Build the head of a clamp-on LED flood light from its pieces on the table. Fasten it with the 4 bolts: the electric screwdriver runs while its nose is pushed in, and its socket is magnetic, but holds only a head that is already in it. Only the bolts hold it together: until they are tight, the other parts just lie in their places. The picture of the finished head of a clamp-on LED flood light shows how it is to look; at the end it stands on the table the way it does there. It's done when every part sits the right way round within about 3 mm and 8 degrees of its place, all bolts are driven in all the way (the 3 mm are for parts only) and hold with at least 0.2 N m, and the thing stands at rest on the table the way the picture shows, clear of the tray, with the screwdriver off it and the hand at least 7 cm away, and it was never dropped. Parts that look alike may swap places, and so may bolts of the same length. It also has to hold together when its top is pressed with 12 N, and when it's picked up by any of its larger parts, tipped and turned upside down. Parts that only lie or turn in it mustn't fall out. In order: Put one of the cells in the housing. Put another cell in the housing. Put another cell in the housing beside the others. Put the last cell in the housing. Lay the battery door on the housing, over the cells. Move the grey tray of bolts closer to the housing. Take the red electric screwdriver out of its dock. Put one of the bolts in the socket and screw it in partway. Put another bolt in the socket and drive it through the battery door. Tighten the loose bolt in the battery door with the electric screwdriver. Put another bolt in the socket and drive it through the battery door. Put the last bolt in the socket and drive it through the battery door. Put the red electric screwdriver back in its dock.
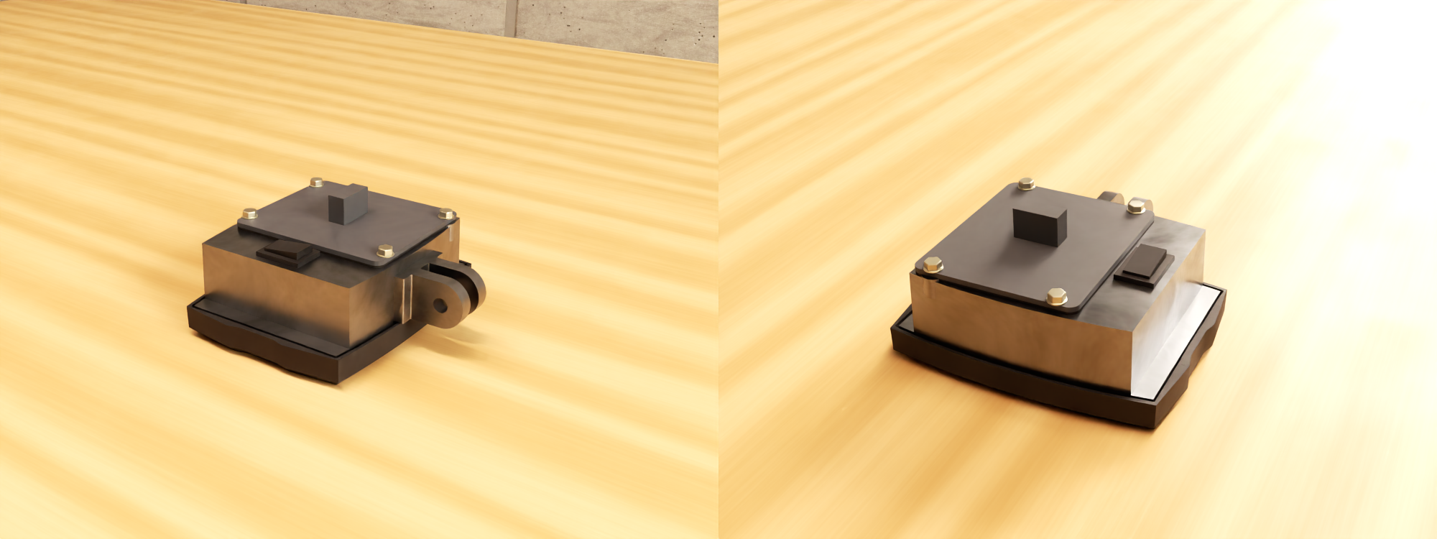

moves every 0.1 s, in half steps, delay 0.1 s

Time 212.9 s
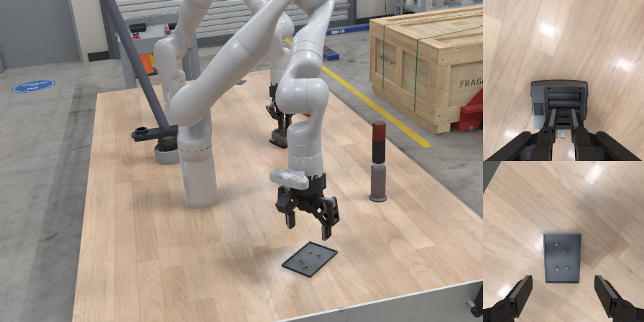C524 R524671518500600500423500563085e537549584 L522673692501600500417501444019e483535728

L494502499
L494496499500500502540
L498496500500500500540
L500496500500500500540
L498500502500500502540
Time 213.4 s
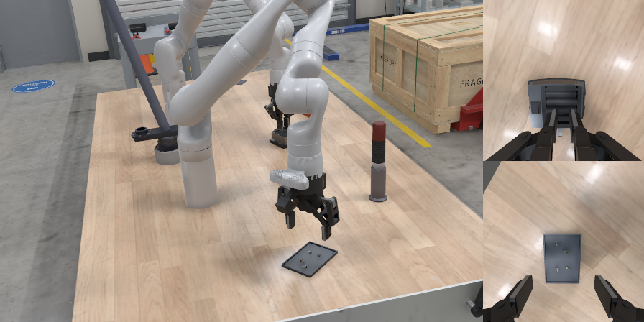C524 R524671518500600500423500563085e537549584 L521673692500600500417500444026e483535728

L495502503500500502525
L493502503
L492502500
L494502501
L497502503
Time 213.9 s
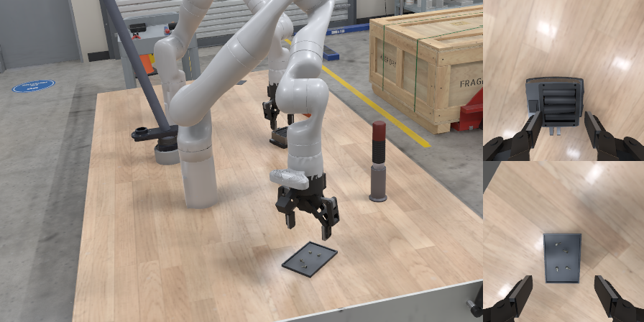C524 R524671518500600500423500563085e537549584 L520673692499600500417499444062e483535729

L498502502
hold
L500500500
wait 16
L500502500
L500506500
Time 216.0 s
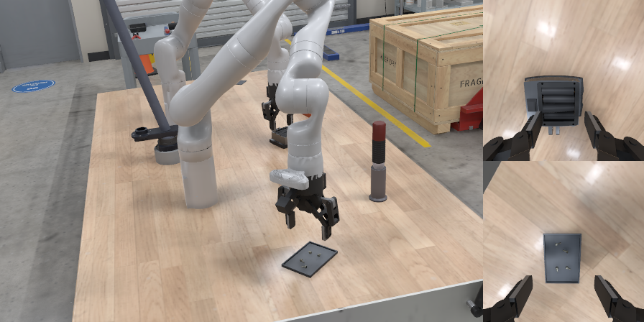C524 R524671518500600500423500563085e537549584 L519673692499600500417499444062e483535729

L502510500
L504512499
L505510497
L500506498
L497502497
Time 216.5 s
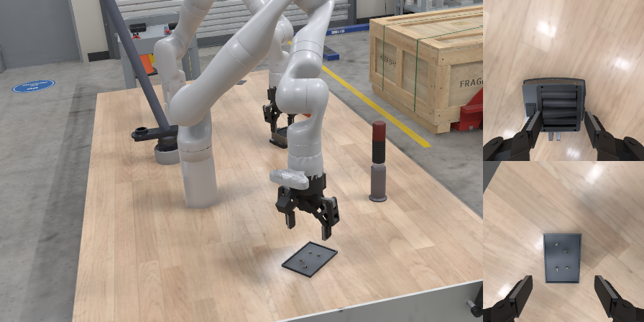C524 R524671518500600500423500563085e537549584 L520676692499600500417499444062e485536728

hold
L495500497
L495502497
hold
L498502498
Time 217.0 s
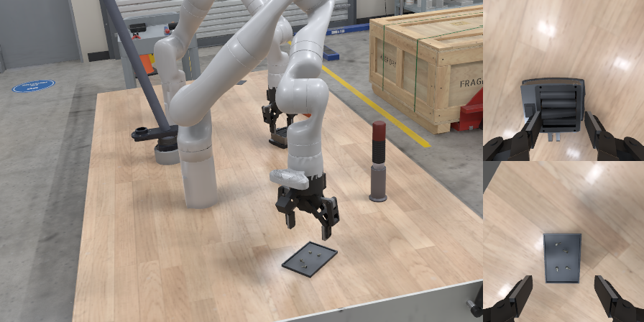C524 R524671518500600500423500563085e537549584 L519676692499600500417499444062e484536727

L498504498
hold
hold
hold
hold
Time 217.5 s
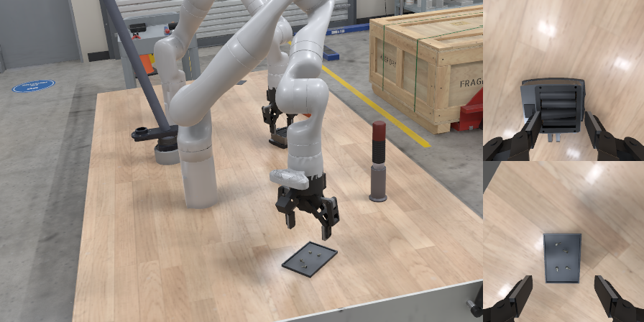C524 R524671518500600500423500563085e537549584 L519676692499600500417500444063e484536727

hold
hold
hold
hold
hold
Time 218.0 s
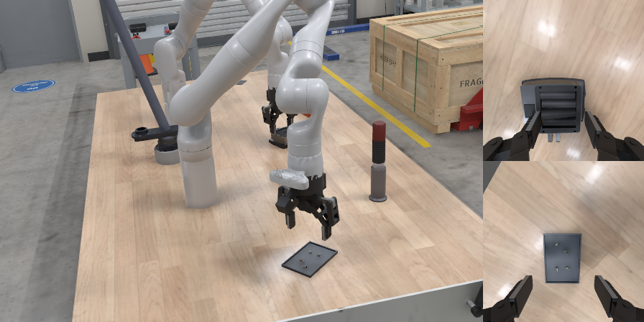C524 R524671518500600500423500563085e537549584 L519676692499600500417500444063e484536727

hold
hold
L500504500
L502504500
L504502501
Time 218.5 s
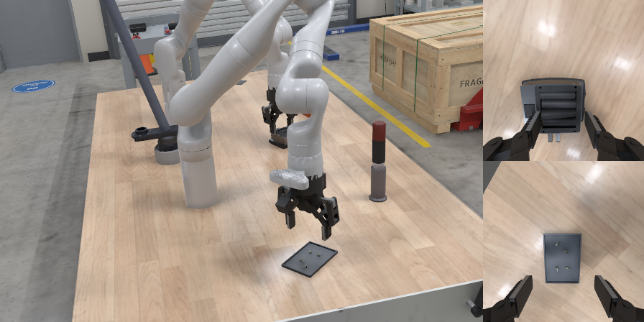C524 R524671518500600500423500563085e537549584 L519676692499600500417500444062e484536727

L504500501
L503494503
L505486503
L508476502
L508474502
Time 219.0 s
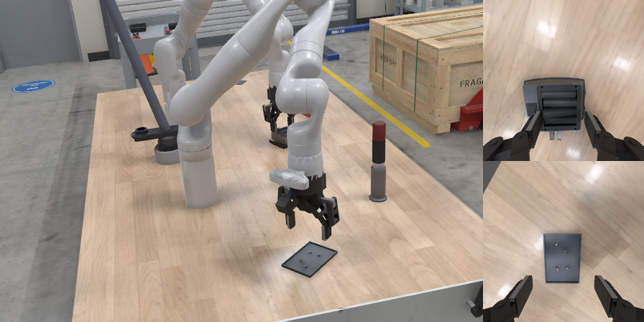C524 R524671518500600500423500563085e537549584 L520674692499600500417499444062e484535729

L508478502
L508482502
hold
hold
hold
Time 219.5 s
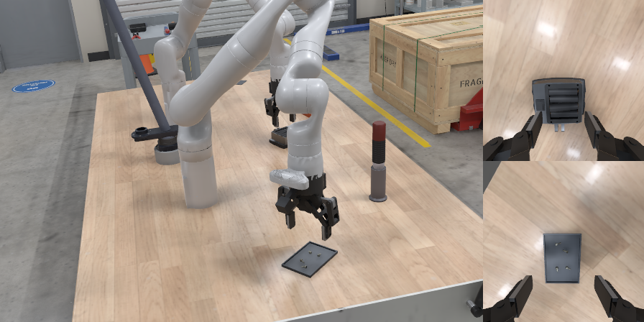C524 R524671518500600500423500563085e537549584 L522670692499600500417499444062e483534730

L500500500
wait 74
L498502498498500502500
L495504495497500503500
L489508493494498509500
L488508491493498511500
L491510494494498509500
